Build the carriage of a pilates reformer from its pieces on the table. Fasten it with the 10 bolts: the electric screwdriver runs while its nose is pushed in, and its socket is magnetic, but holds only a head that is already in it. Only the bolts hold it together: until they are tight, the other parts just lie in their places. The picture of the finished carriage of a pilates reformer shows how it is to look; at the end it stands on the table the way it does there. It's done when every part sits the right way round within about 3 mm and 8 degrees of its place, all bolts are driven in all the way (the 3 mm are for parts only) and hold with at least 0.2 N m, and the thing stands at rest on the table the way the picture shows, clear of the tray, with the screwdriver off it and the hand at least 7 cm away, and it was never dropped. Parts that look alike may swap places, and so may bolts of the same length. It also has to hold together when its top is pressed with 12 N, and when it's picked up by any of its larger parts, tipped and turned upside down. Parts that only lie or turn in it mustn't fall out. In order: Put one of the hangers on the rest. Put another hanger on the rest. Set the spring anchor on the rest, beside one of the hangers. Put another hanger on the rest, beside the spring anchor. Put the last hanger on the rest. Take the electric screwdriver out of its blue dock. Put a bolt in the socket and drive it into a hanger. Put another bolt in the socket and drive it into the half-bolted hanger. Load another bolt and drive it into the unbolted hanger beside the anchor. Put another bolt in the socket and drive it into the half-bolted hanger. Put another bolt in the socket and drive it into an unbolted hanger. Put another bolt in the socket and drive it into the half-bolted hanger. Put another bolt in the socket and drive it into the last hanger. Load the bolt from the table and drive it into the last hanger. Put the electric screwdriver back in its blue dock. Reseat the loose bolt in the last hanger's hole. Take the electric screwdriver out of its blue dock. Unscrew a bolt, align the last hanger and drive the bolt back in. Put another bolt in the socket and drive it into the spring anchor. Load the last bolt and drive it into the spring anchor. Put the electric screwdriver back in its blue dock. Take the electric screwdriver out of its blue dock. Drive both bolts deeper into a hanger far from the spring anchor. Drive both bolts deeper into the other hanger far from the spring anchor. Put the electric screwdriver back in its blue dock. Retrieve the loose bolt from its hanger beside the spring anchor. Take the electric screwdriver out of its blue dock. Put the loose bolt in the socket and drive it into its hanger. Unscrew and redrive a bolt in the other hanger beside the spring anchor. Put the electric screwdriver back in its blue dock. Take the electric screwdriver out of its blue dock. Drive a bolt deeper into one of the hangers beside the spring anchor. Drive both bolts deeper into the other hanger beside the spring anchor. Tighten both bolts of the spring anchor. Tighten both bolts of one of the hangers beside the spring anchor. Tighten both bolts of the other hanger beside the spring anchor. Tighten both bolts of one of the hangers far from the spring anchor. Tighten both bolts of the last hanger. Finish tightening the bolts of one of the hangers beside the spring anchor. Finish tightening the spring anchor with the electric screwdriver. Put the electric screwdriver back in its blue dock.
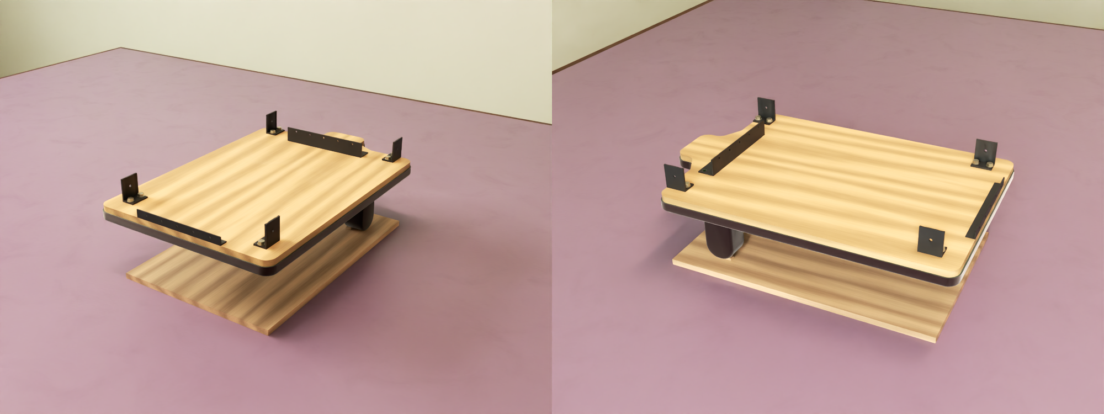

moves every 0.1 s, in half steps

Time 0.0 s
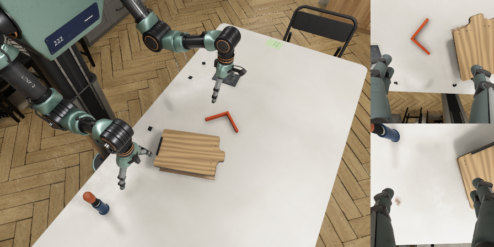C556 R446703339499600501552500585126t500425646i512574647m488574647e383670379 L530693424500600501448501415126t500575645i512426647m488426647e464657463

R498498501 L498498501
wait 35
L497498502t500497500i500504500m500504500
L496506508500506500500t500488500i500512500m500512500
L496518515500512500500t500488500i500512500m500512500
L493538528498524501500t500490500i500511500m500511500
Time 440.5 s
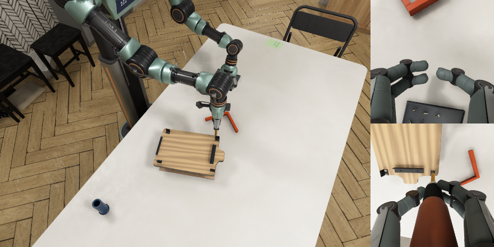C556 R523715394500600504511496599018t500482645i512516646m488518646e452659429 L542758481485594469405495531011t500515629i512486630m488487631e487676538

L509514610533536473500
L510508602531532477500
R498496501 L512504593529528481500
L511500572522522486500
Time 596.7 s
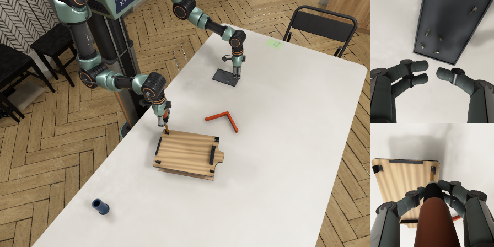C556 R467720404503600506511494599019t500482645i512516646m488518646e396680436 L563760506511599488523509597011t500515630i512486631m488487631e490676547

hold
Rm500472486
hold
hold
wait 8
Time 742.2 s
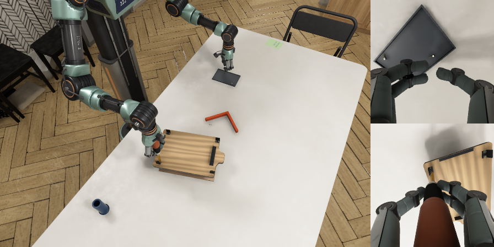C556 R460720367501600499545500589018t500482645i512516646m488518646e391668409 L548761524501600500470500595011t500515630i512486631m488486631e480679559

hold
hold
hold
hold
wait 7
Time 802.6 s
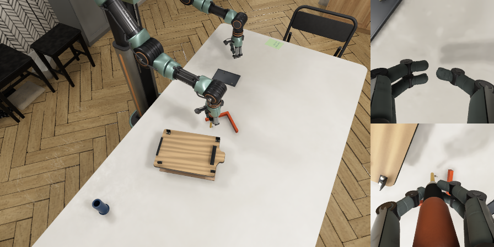C556 R520736416498599517465484592018t500482645i512516645m488518646e455666450 L564761550501600500470500595011t500515630i512486631m488486631e496679585

R523410498492496499500
R528398497490494500500
R531386495487494500500
R529386496486496498500
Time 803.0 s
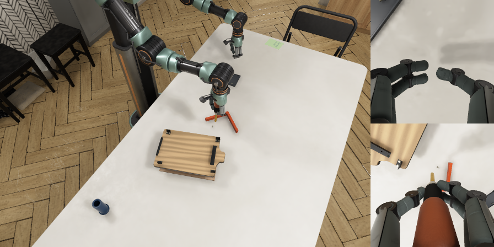C556 R526716415498600509461491592018t500482645i512516645m488518646e459664451 L564761550501600500470500595011t500515630i512486631m488486631e496679585

R522396496487498500500
R515404497489498498500
R507434500493498500500
R506456501496500501500
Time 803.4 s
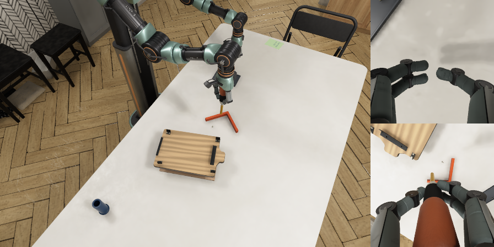C556 R530698414499600501460499592018t500482645i512516645m488518646e464661452 L564761550501600500470500595011t500515630i512486631m488486631e496679585

R501478502
hold
hold
hold
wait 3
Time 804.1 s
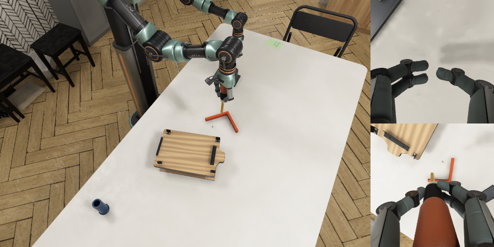C556 R531696414499600501460499592018t500482645i512516645m488518646e465660452 L564761550501600500470500595011t500515630i512486631m488486631e496679585

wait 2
R498496501499500498500
hold
L500496500500496500500
L504494495500486500500
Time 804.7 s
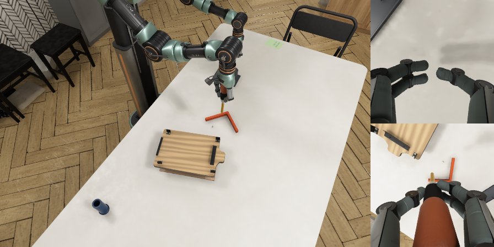C556 R531696414499600500460499592018t500482645i512516645m488518646e464660452 L564760550500600500468500595011t500515630i512486631m488486631e496679585

L509488486500472500500
L520480473500450500500
L526472461500428500500
L528466454500410500500
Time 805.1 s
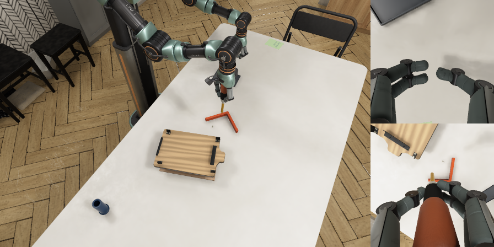C556 R531696414499600500460499592018t500482645i512516645m488518646e465660452 L568757544500600500434500575011t500515630i512486631m488486631e499678581

L533460451500400500500
L534456452500394500500
L532454452500394500500
L532452452502396499500
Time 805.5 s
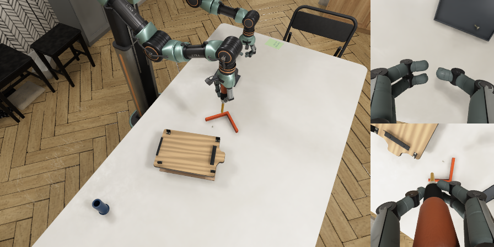C556 R531696414499600500460499592018t500482645i512516645m488518646e464660452 L576748534500600501401500511011t500515630i512486631m488486631e506676573

L532448449502396499500
L531446447500394500500
L529448451500398500500
L526452458502408499500
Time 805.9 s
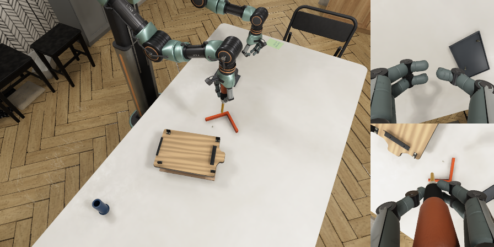C556 R531696414499600500460499592018t500482645i512516645m488518646e464660453 L583738524500600501418501442011t500515630i512486631m488486631e513671564

L521458467502422499500
L513468478500444500500
L506478488500466500500
L502488496499484498500
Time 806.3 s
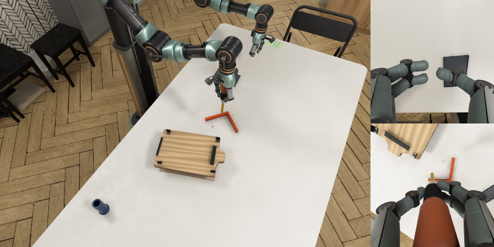C556 R531696414499600500460499592018t500482645i512516645m488518646e464660453 L586732519499600502443501418011t500515630i512486631m488486631e516668559

hold
hold
hold
hold
B498497500
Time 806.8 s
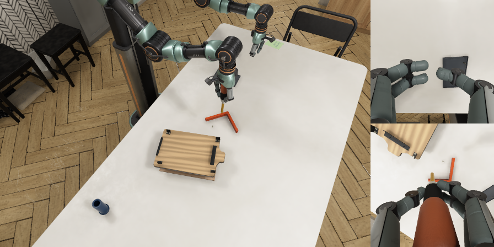C556 R531696414499600500460499592018t500482645i512516645m488518646e464660453 L586732519500600501444501417011t500515630i512486631m488486631e516668559

B492487500
B483474500
R488494497 B475462501
L485488493502500499500 B470454501
